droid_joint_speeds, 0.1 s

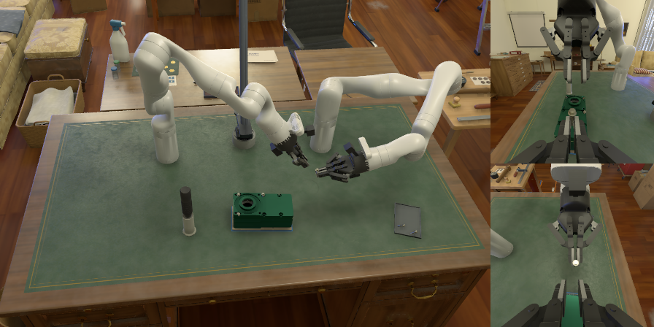R joints 6 35 -54 86 7 44 38, 426 137 296, 1 57 -82, 100 0 1, 17. L joints -67 71 -75 111 -9 48 102, 433 214 237, 0 -96 -29, -100 0 0, 4. Camera 1457 -208 1349, -70 10 -71, 12 99 2

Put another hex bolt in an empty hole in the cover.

[0.00, 0.00, 0.00, 0.00, 0.00, 0.00, 0.00, 0.80, 0.13, 0.01, -0.02, 0.10, -0.03, -0.23, -0.02, 0.97]
